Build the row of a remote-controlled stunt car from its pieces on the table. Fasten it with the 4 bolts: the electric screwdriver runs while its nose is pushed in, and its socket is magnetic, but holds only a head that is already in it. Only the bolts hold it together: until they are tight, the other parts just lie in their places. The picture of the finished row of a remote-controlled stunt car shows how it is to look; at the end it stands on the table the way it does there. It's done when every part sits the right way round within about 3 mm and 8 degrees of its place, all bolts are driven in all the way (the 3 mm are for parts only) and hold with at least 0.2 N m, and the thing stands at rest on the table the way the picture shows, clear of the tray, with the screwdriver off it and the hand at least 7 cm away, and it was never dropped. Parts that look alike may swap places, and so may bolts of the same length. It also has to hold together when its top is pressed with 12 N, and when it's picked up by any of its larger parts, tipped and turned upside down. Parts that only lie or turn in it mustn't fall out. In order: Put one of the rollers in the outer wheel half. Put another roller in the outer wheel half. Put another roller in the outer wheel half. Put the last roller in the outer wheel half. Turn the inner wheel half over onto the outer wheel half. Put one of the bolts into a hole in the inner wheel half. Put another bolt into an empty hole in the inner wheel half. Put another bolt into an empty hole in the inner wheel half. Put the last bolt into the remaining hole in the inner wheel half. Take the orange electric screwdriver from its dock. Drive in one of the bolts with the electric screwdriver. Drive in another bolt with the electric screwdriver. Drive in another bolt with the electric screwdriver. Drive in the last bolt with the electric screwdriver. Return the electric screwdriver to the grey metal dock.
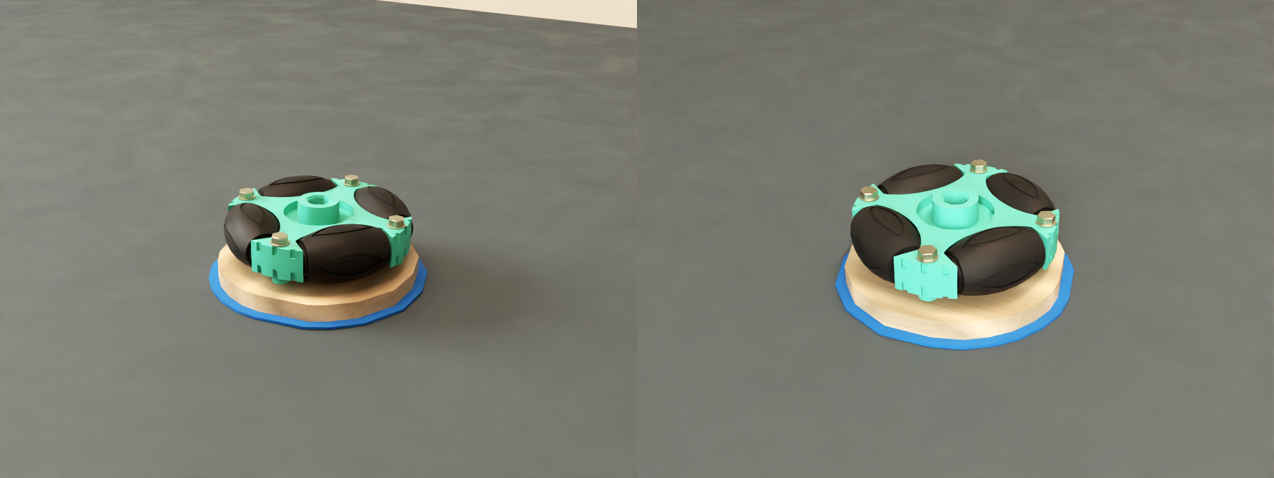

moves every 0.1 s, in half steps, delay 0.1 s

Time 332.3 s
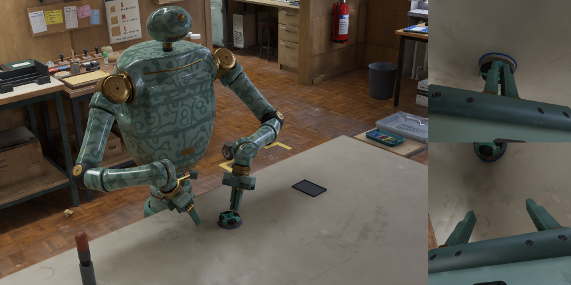C525 R469738620533591525561499421090e385701631 L507754654479591463587500451007e549704739

hold
hold
hold
hold
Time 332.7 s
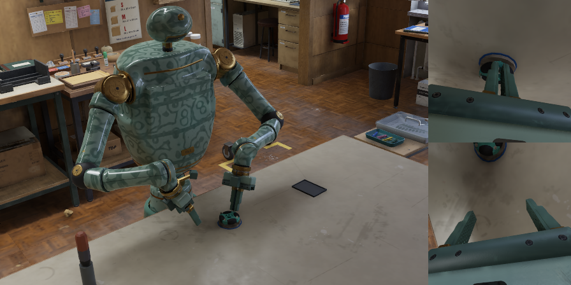C525 R469738620533591525561499421090e385701631 L507754654479591463587500451007e549704739

hold
hold
hold
hold
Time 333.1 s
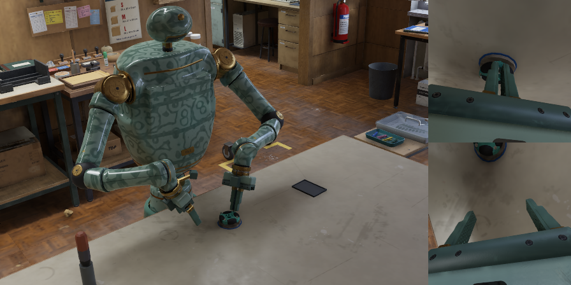C525 R469738620533591525561499421090e385701631 L507754654479591463587500451007e549704739

hold
hold
hold
hold
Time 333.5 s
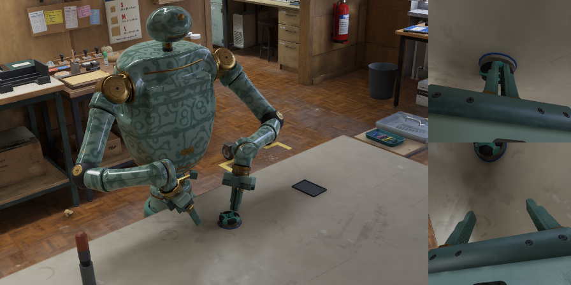C525 R469738620533591525561499421090e385701631 L507754654479591463587500451007e549704739

hold
hold
hold
hold
